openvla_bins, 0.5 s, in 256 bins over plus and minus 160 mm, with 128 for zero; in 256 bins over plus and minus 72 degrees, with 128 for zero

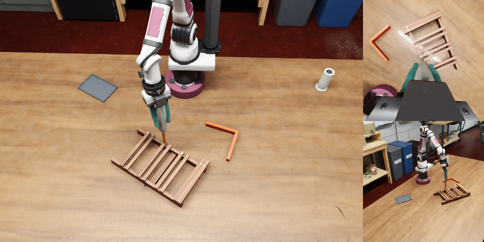R -64 1 1070, 11 70 71, -90 38 -23, 30. Camera 1084, -3 -55 -84

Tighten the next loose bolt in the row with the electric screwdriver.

128 128 128 128 128 128 0
